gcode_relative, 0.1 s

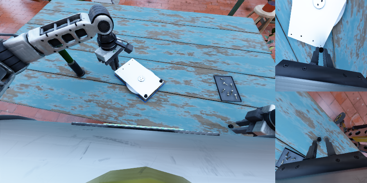R 178 -390 805, 0 0 -100, -76 64 0, 27. L 418 135 837, 0 0 -100, -87 50 0, 14. Base. Head 4 64. Camera 102 4 1226, 44 3 -90, 7 -100 0

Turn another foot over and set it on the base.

T2 G91 G1 X0.5 Y-0.5 Z-3.0 A0.0 B0.0 C0.0 S0.0
